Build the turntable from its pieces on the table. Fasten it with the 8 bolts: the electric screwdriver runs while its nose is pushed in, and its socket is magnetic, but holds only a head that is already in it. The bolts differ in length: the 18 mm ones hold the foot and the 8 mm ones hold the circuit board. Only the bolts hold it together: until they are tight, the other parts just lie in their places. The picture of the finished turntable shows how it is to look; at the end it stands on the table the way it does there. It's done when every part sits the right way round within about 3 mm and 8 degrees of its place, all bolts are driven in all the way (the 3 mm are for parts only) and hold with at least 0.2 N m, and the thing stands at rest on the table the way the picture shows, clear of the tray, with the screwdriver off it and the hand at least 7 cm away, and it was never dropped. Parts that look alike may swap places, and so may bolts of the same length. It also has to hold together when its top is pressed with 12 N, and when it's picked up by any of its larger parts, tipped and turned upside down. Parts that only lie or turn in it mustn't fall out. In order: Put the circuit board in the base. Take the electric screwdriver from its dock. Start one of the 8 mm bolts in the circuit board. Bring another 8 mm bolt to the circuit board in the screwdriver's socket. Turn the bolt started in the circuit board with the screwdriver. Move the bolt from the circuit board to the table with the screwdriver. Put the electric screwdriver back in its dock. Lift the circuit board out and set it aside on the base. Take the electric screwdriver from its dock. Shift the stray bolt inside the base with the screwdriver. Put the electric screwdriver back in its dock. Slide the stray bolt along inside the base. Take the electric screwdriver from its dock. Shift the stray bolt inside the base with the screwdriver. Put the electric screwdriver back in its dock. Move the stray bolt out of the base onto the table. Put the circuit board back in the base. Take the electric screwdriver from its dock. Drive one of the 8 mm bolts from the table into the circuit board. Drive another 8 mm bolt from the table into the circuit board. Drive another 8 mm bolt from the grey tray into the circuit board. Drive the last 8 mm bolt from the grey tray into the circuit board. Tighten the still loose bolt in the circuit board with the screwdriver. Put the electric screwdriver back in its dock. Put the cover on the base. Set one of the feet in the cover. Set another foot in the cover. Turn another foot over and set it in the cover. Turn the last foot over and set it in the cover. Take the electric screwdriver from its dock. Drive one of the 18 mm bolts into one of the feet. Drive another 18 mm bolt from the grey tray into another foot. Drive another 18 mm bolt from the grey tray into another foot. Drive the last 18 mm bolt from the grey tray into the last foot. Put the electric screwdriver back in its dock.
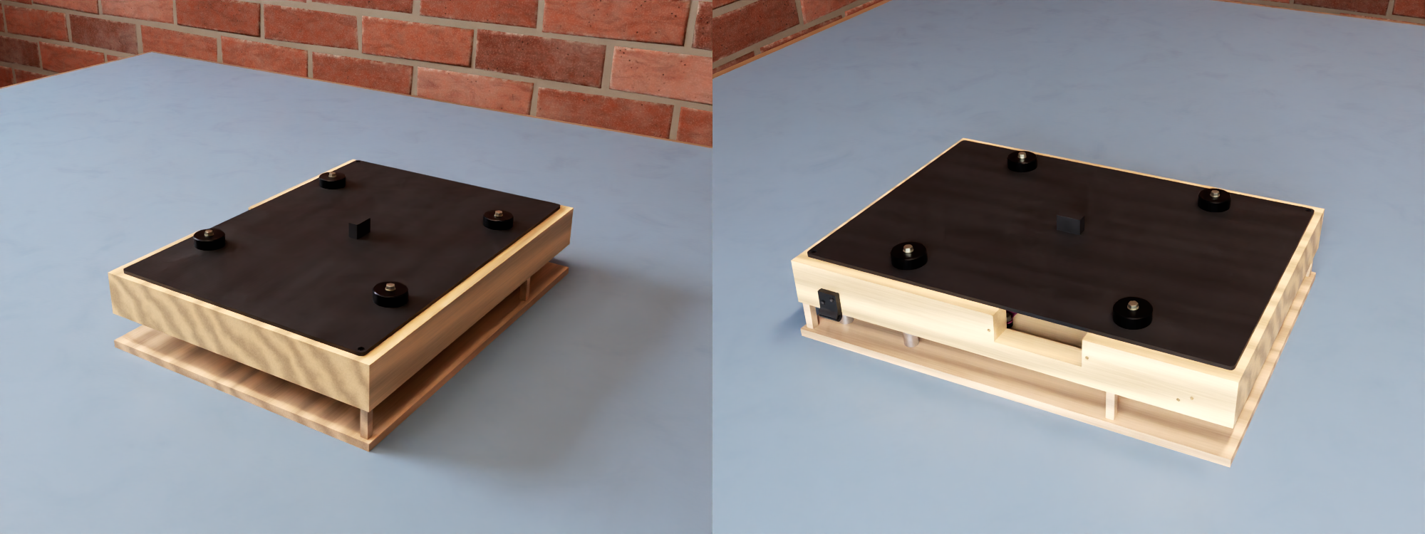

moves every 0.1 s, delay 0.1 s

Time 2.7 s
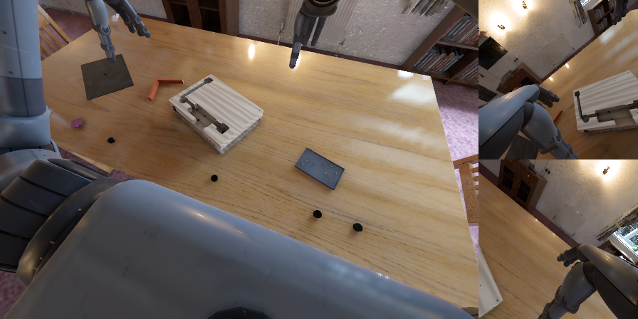C562 R539563367499600500536500593096t517487622i529606624m506607625r482607621e595525281 L432553359500600501465501406096t517513622i529394623m506393625r482393621e389574289 E521562

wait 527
B500500501
R498500501 L498500499 B499500506
R493500502500499500500 L493500497500499500500 B497500514
R486499503500497500500 L487500493500497500500 B495500524
R480499504500496500500 L482500490500496500500 B493500532
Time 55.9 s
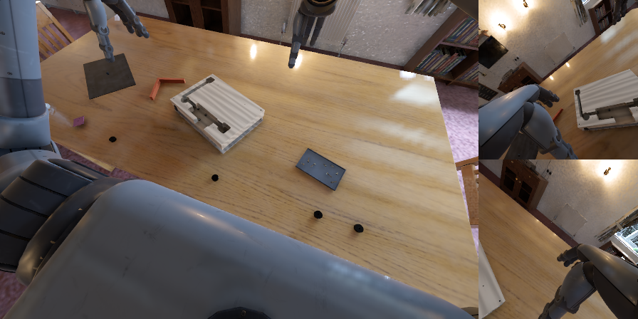C562 R537563367499600500534501594096t517487622i529606624m506607625r482607621e591524283 L430553358500600501466501406096t517513622i529394623m506393625r482393621e388575285 E521562

R479499504500496500500 L481500490500496500500 B492500540
R481500503500497500500 L483499491500497500500 B490500546
R484500503501497500500 L485499492500497500500 B489499552
R485499503501497500500 L486500492500497500500 B487499558
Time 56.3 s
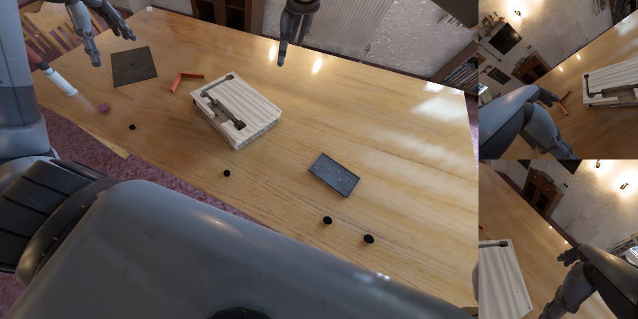C562 R529564369499600499529501596096t517487622i529606623m506607625r482607621e586525287 L423553354500600501471501404096t517513622i529394623m506393625r482393621e387578281 E521562

R485499502500497500500 L487500492500497500500 B486499564
R486499502500497500500 L488499492500497500500 B485499568
R487500502 L489499493500498500500 B485499573
R489500501501498500500 L490500494500498500500 B484499576
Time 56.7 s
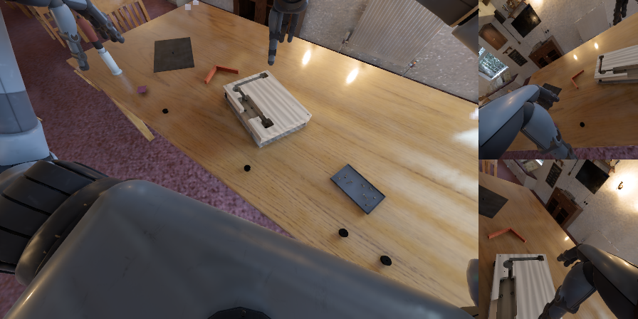C562 R523563371499600499525501597096t517487622i529606623m506607625r482607621e584525287 L418553351500600501475501403096t517513622i529394623m506393625r482393621e389580282 E521562

R491499500 L492500494 B483499578
R493499500500499500500 L495499495500499501500 B482499580
R495499500500499500500 L496499496500499501500 B482498582
R496499500 L496499497500499500500 B483498583
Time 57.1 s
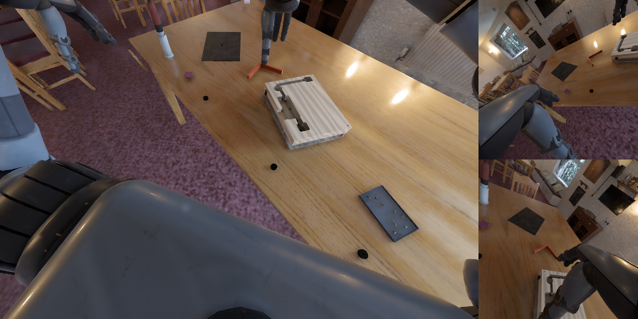C562 R519563371499600500523501597096t517487622i529606623m506607625r482607621e578524290 L414553349500600501477501403096t517513622i529394623m506393625r482393621e387581276 E521562

L498500498 B483498580
R503501500 L503500501 B483498578
R506500499 L505499501 B484498575
R507499498500501500500 L506499502500501500500 B484499571
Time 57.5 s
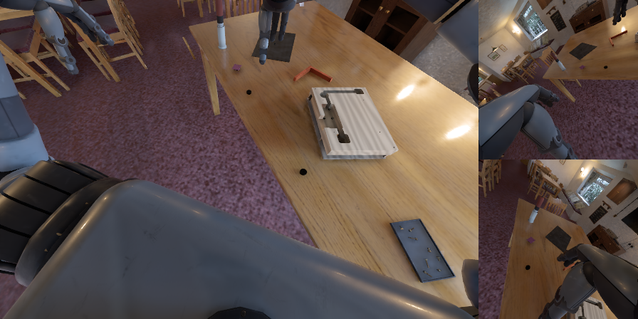C562 R519563371499600500523500597096t517487622i529606623m506607625r482607621e579524290 L414553349500600501478501402096t517513622i529394623m506393625r482393621e388581277 E521562

R508500498 L508500504500502500500 B485499568
R509500498500502500500 L508499504 B487499563
R511500499500502500500 L509499505500502501500 B488499558
R512500498500502500500 L510500506 B488499552
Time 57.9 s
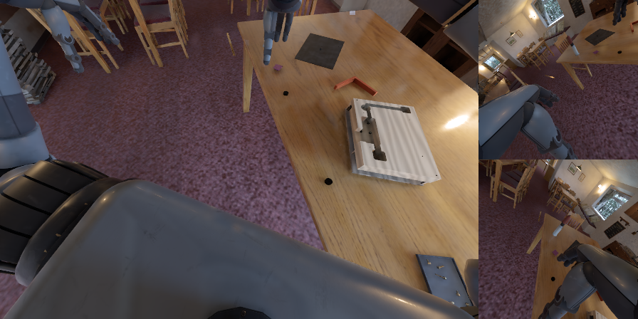C562 R522563371499600500525500597096t517487622i529606623m506607625r482607621e582524289 L417553351500600501476501403096t517513622i529394623m506393625r482393621e388580279 E521562

R513500497500502500500 L512500506500502500500 B490499544
R516500496500503500500 L514499507500503500500 B492499538
R517500497500503500500 L516500508500503500500 B494499530
R518501497500503500500 L516500509500503500500 B495499523
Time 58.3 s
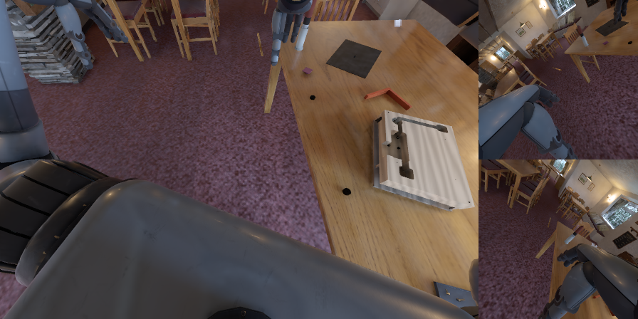C562 R528563370499600500528500596096t517487622i529606623m506607625r482607621e588524286 L422553354500600501472501404096t517513622i529394623m506393625r482393621e389578283 E521562

R518501496500503500500 L516500509500504500500 B497499515
R519500495500504500500 L517500508500504500500
R518499495500504500500 L517499507501503500500 B504499501
R515500497 L515500507501502500500 B513499500
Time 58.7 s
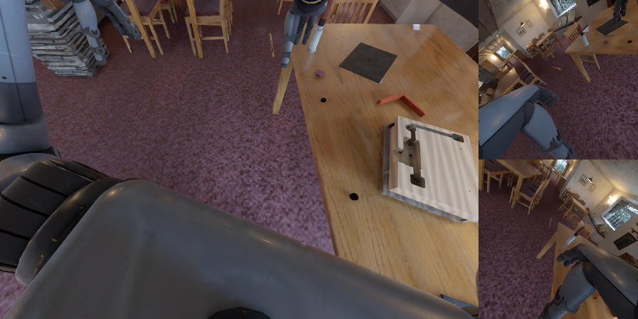C562 R536563368499600501534500594096t517487622i529606623m506607625r482607621e594524282 L429553357500600501467501406096t517513622i529394623m506393625r482393621e390575288 E521562

R510501500499501501500 L509501506500502500500 B524499501
R504502503 B535500504
R498503504499500500500 L499502503 B543500507
R495501503 L496501500500499499500 B551500505
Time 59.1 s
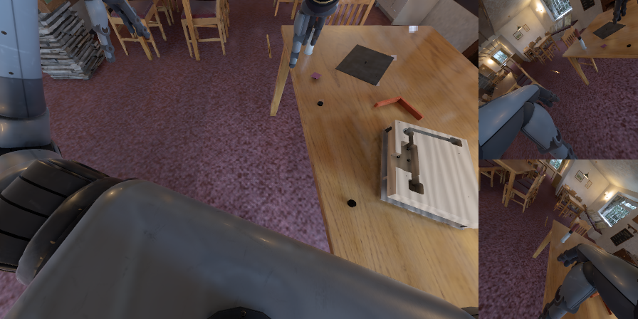C562 R539563367499600500535500594096t517487622i529606623m506607625r482607621e594524282 L432553359500600501465501406096t517513622i529394623m506393625r482393621e389574289 E521562

R499500501 L499500500 B557500503
R502500500 B562500504
L503500502 B564501503
B565501503
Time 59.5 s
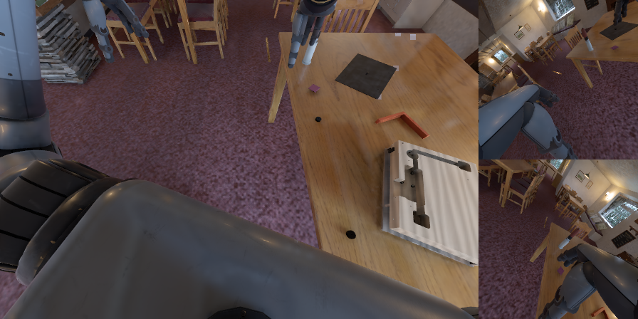C562 R538563367499600500535500594096t517487622i529606623m506607625r482607621e594524282 L431553359501600502466502406096t517513622i529394623m506393625r482393621e390575289 E521562

R499499499 L499500500 B566501502
R501500499 L500500501500501500500 B562501501
L502500501 B557501500
R502499498500501500500 L502499499 B550501499
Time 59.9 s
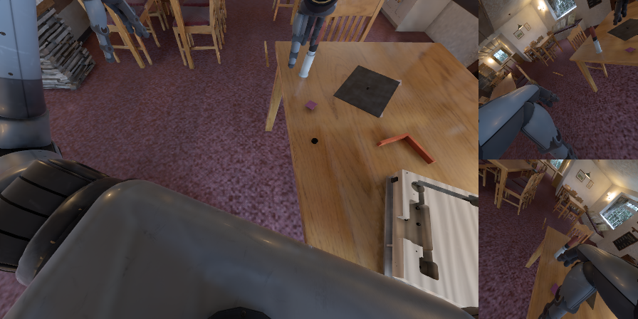C562 R539563367499600500535501594096t517487622i529606623m506607625r482607621e594524281 L431553359500600501465501406096t517513622i529394623m506393625r482393621e389575288 E521562

R501498497 L501498498 B543501499
R501499498 B533501499
B524501498
R500498497 L500499498 B514501498
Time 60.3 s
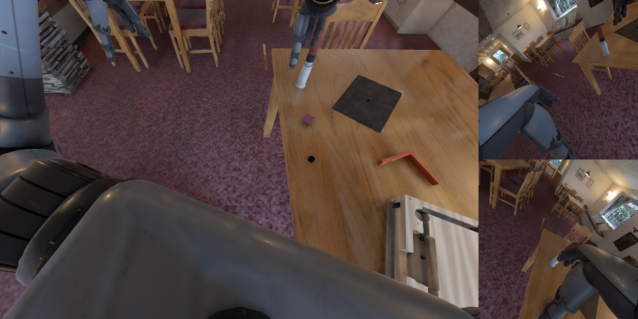C562 R539564367499600499536501593096t517487622i529606623m506607625r482607621e595524281 L432553359500600501465501406096t517513622i529394623m506393625r482393621e390574289 E521562

R501498497 L501499498 B504501496
R503498496501501500500 L503499499500501500500 B500501490
R508498495501502500500 L508499501500502500500 B499501481
R516500495500503500500 L515499506500503500500 B499501471
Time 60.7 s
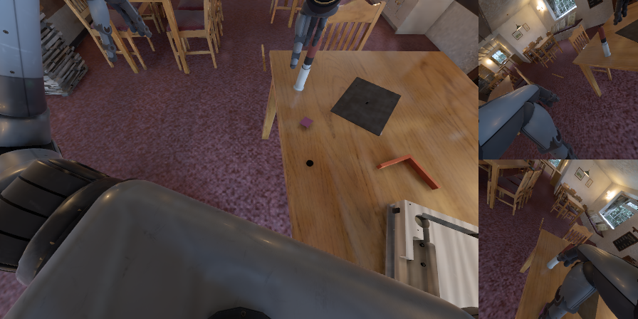C562 R541563366499600500537500593096t517487622i529606623m506607625r482607621e597524279 L433553360500600501464501407096t517513622i529394623m506393625r482393621e391573291 E521562

R521502495500504500500 L520500509500504500500 B500501461
R522501493500504500500 L522500508500504500500 B500501453
R520499492500504500500 L520499507500504500500 B500501446
R517498492500503500500 L517499505501504500500 B500501439
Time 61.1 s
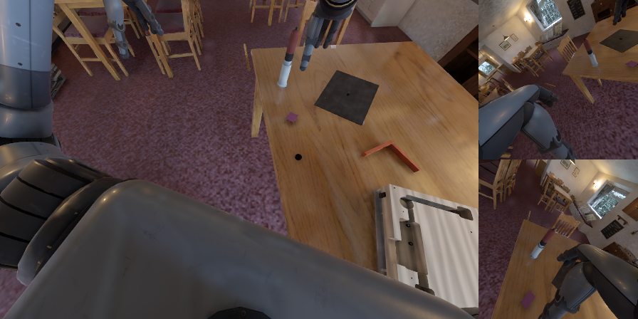C562 R549564363499600500542500591096t517487622i529606623m506607625r482607621e602524273 L441553363500600500458500409096t517513622i529394623m506393625r482393621e392570296 E521562

R515499493500503500500 L516499505501503500500 B500501433
R515501494499503500500 L515500505500503500500 B500501429
R513500494499503500500 L513500504 B500501425
R510500495500502500500 L510500502500502500500 B501501422
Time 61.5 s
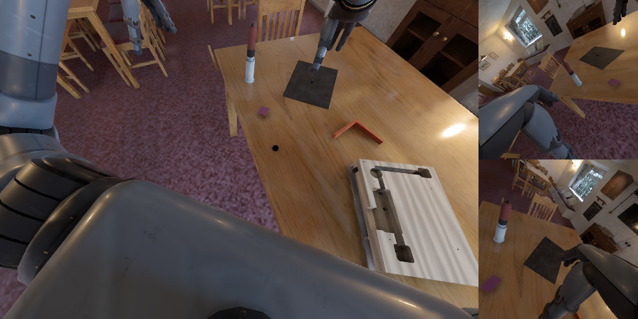C562 R556563361499600500546500589096t517487622i529606623m506607625r482607621e606524268 L448553366500600501454501411096t517513622i529394623m506393625r482393621e393567300 E521562

R507499496 L508499501 B501501421
R505499498500501500500 L505499501501501500500e503502504 B500501420
R502500498 L503500501 B500501422
R499500499 L499500499 B501501425
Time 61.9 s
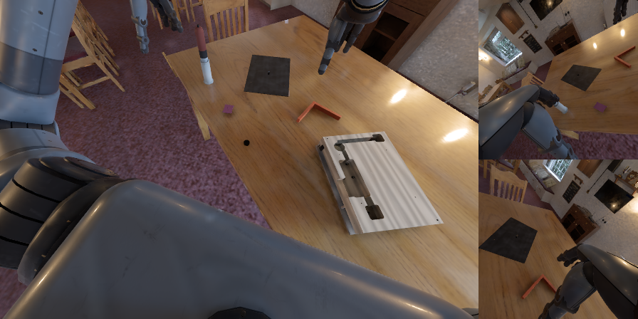C562 R559563359499600500548501588096t517487622i529606623m506607625r482607621e608524267 L451553366500600501452501412096t517513622i529394623m506393625r482393621e394567301 E521562

R495499502500499500500 L495499498 B501501429
R492499504 L492500497500499499500 B500501433
R491500503500498500500 L491500497500498500500 B500501440
R488500504500497500500 L487500495500497500500 B501501448
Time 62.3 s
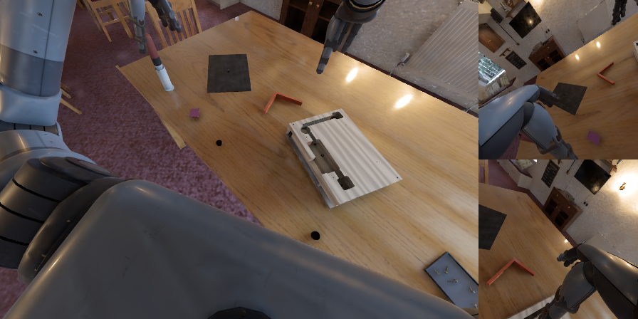C562 R556563360499600500547501588096t517487622i529606623m506607625r482607621e606524270 L449553366501600501453501412096t517513622i529394623m506393625r482393621e393568299 E521562

R485499506500497500500 L484500494500497500500 B501501455
R483500507500497500500 L483501495500497500500 B501501463
R482500507501497500500 L482500494500496500500 B501501473
R481500507501496500500 L480499492500496500500 B501501483
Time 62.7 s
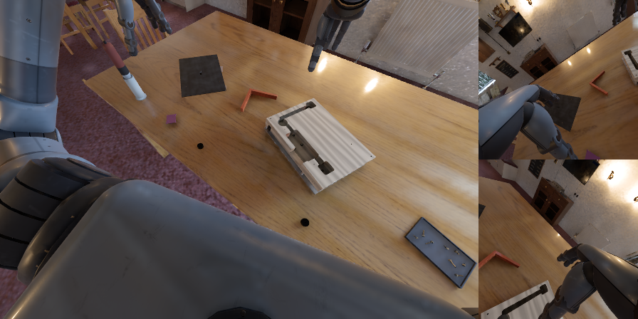C562 R550563363499600500543501590096t517487622i529606623m506607625r482607621e601524275 L442553363500600501457501410096t517513622i529394623m506393625r482393621e391571294 E521562

R478500507500496500500 L479500491500496500500 B500501492
R479499507500496500500 L480500492499496500500
R482499505500496499500 L483500493499497500500
R489500503 L489500495500498500500
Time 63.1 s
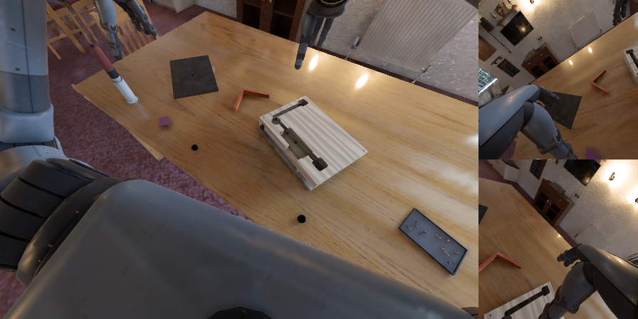C562 R541563366499600500537501593096t517487622i529606623m506607625r482607621e595524281 L434553360501600501463501407096t517513622i529394623m506393625r482393621e390574290 E521562

R495501502 L496500498
L500500499500499501500
hold
R501499499 L500499500
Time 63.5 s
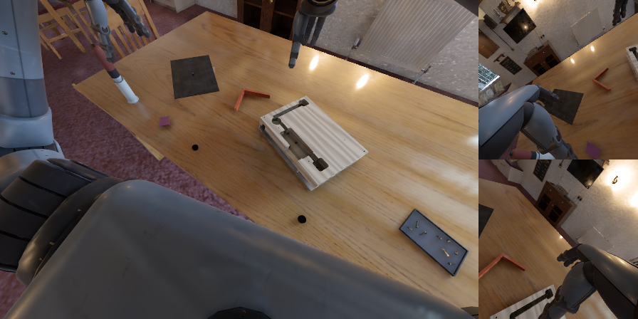C562 R539563367499600500536500593096t517487622i529606623m506607625r482607621e594523281 L432553359500600501465501406096t517513622i529394623m506393625r482393621e390575289 E521562

hold
hold
B500500500
hold
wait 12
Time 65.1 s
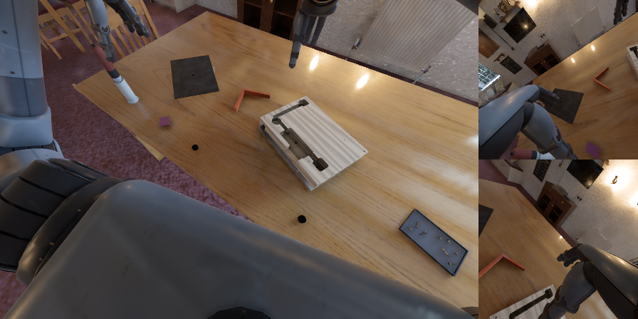C562 R539563367499600500536500593096t517487622i529606623m506607625r482607621e594523281 L432553359500600501465501406096t517513622i529394623m506393625r482393621e390575289 E521562

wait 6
Lr500505501
Lr502527499
Lr505559478
Lr504559453
Lr502535449
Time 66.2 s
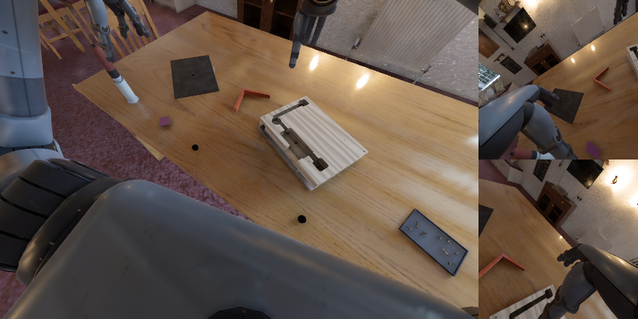C562 R539563367499600500536500593096t517487622i529606623m506607625r482607621e594523281 L432553359500600501465501406096t517513622i529394623m506393625r487451600e390575289 E521562

Lr500509468
Lr500500490
Lr500500497
Lr500500498
Lt500498501i500502501m500502500
L499505500500502500500t500493502i499507501m500508500
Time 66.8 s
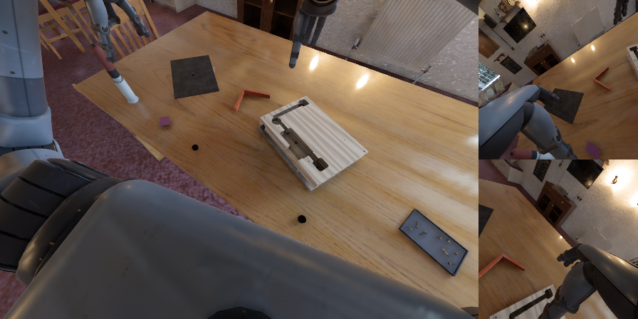C562 R539563367499600500536500593096t517487622i529606623m506607625r482607621e594523281 L432553359500600501465501406096t517513622i529394623m506393625r487460567e390575289 E521562

L497512500500505499500t500489502i499511501m500512500e497504490
L496521501499510498500t500490501i499512500m500512500e493504480
L495530502499514498500t500488500i499511500m500512500e492505476
L493539503499517497500t500490500i499512500m500512500
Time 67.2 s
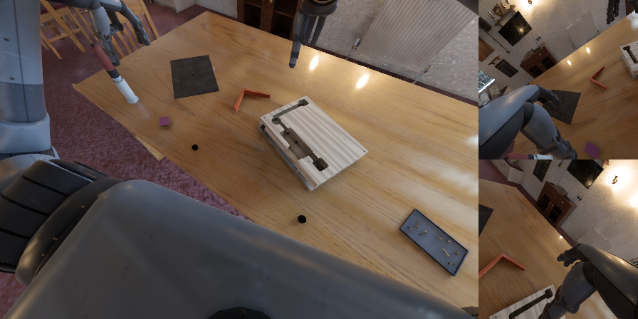C562 R539563367499600500536500593096t517487622i529606623m506607625r482607621e594524281 L431560359502600500454501411078t517501624i528407625m506406625r487460567e387577282 E521562

L492544503498519497500t500490500i499512500m500512500e503518484
L493546504498520498500t500488500i499510500m500511500
L494545504498519498500i500505500m500505500
L496544504498519497500t500500499
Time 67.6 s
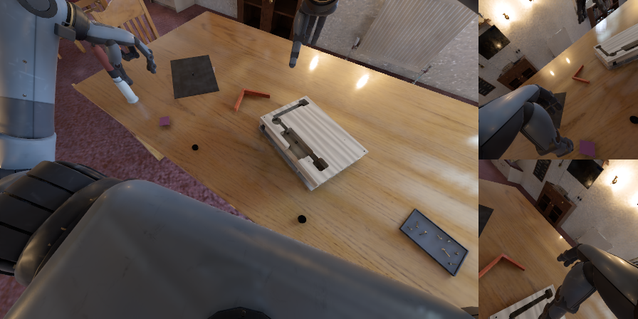C562 R539563367499600500536500593096t517487622i529606623m506607625r482607621e594523281 L427579361505600497431501428051t517488624i526421625m506421625r487460567e389584276 E521562

L497543504498520498500t500491499i499507499m500507499r500500498
L496545504498520498500t501481497i499512498m500512497r500500497
L495546504497520499500t501478496m500511497r500500497
L495543505497518499500t500505501i500495501m500495501r500500502
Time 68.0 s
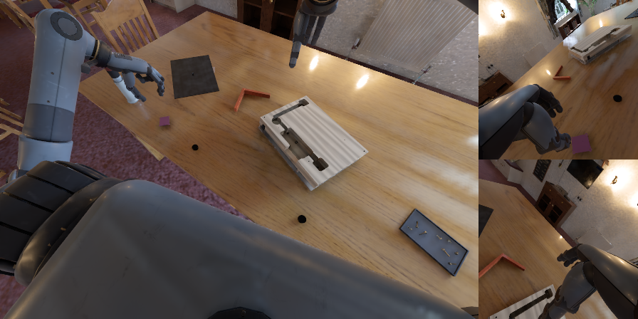C562 R539563367499600500536500593096t517487622i529606623m506607625r482607621e594523281 L425599362507599491412502452028t517474622i526430623m506430623r487460565e392587278 E521562

L495538506498516499500
L495527504499512499500
L497515502500507500500i500497500
L499507501500503500500
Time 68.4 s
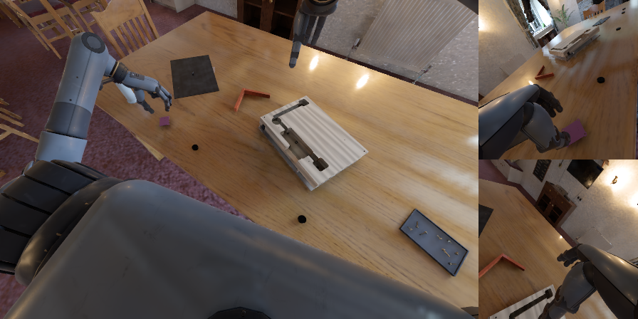C562 R539563367499600500536500593096t517487622i529606623m506607625r482607621e594523281 L423614364506599486404502472043t517483624i526423625m506423624r487460567e394588282 E521562

hold
hold
hold
hold
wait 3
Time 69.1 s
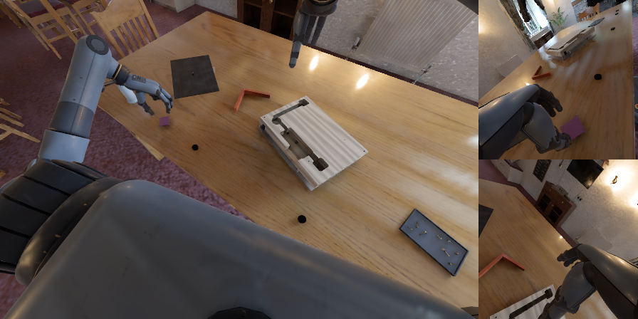C562 R539563367499600500536500593096t517487622i529606623m506607625r482607621e594523281 L423615364506599486404502473045t517484624i526423625m506422624r487460567e394588282 E521562

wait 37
L500501499
L500504499500501501500
L500508498
L501513497
L501517496
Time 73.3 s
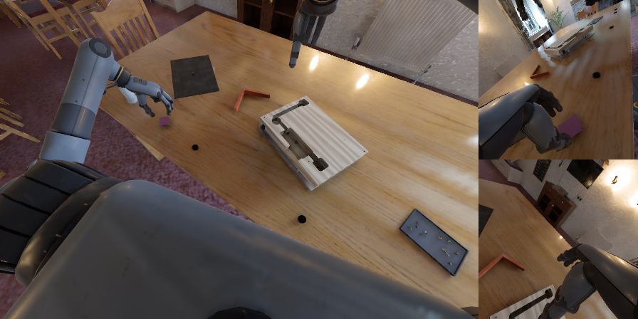C562 R539563367499600500536500593096t517487622i529606623m506607625r482607621e594523281 L423618363505599486403501474045t517484624i526423625m506422624r487460567e394588282 E521562

L500516496
L500514497
L500510498
L500507498
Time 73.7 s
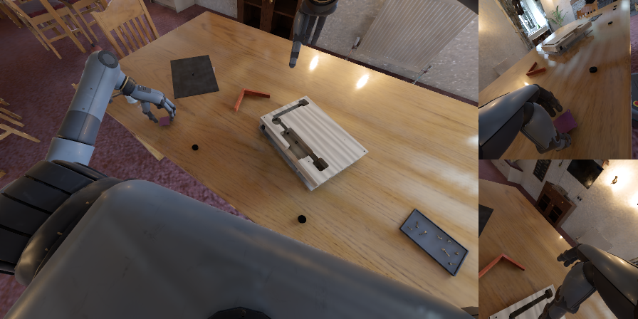C562 R539563367499600500536500593096t517487622i529606623m506607625r482607621e594523281 L423625362505599486403501474045t517484624i526423625m506422624r487460567e395591279 E521562

L500504499
hold
L500500500
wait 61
Lt500495500i500503500m500503500
Lt500493500i500505500m500505500
hold
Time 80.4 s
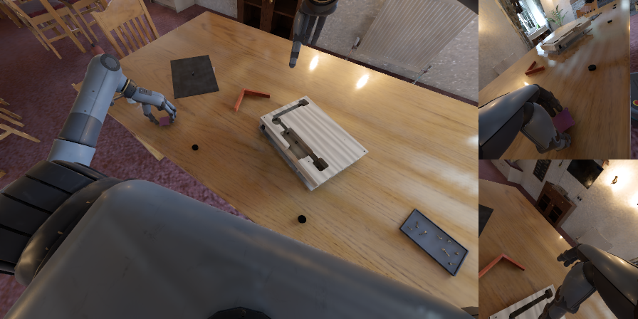C562 R539563367499600500536500593096t517487622i529606623m506607625r482607621e594523281 L423626362505599486403501474041t517481624i526424625m506424624r487460567e395591279 E521562

Lt500495500i500505500m500505500
Lt500500499i500501500m500505500
Lt500496499i500501500m500501500r500500499
Lt500495499r500500497
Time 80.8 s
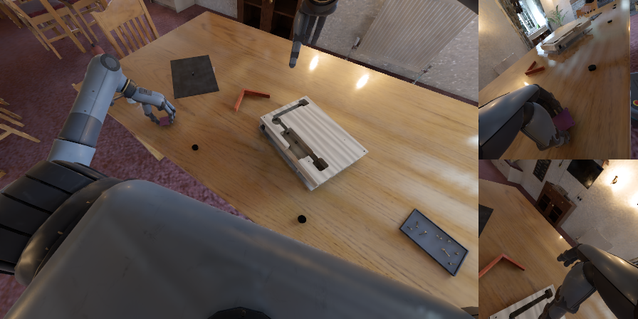C562 R539563367499600500536500593096t517487622i529606623m506607625r482607621e594523281 L423626362505599486403501474035t517479624i526427625m506428625r487460567e395591279 E521562

Lt500494499i500502499
Lm500501499r500500497
Lr500500497
Li500502500m500502499r500499498
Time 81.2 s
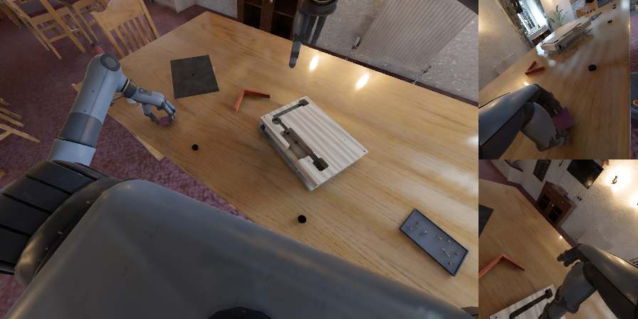C562 R539563367499600500536500593096t517487622i529606623m506607625r482607621e594523281 L423626362505599486403501474031t517476623i526428624m506428624r487460563e395591279 E521562

Lt500499500m500501500
Lr500499499
hold
Lt500499500i500501500m500501500
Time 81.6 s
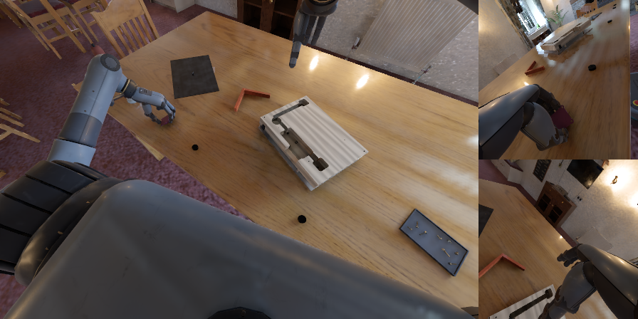C562 R539563367499600500536500593096t517487622i529606623m506607625r482607621e594523281 L423626362505599486403501474028t517474623i526429624m506429624r487459561e395591279 E521562

hold
hold
Lt500499500i500501500m500501500
hold
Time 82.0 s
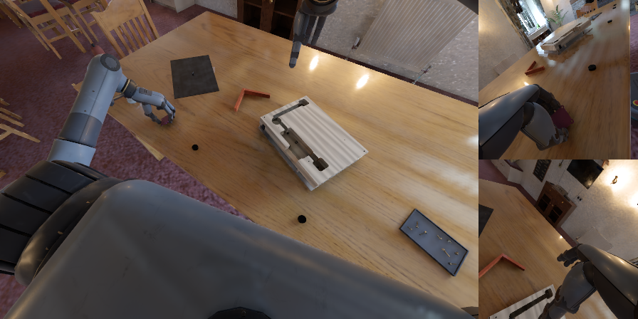C562 R539563367499600500536500593096t517487622i529606623m506607625r482607621e594523281 L423626362505599486403501474027t517473623i526430624m506430624r487459561e395591279 E521562

hold
Lt500498500i500501500m500501500
hold
hold
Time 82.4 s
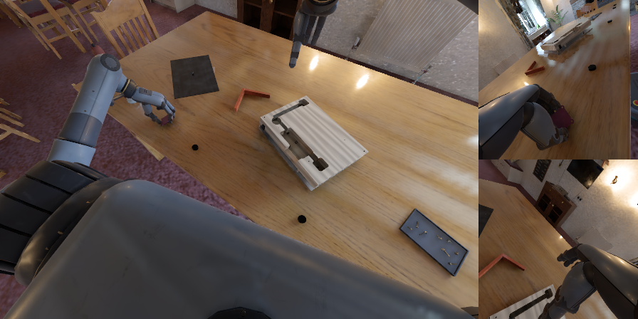C562 R539563367499600500536500593096t517487622i529606623m506607625r482607621e594523281 L423626362505599486403501474026t517473623i526430624m506431624r487459561e395591279 E521562

Li500502500
Lm500501500
hold
Lt500498500
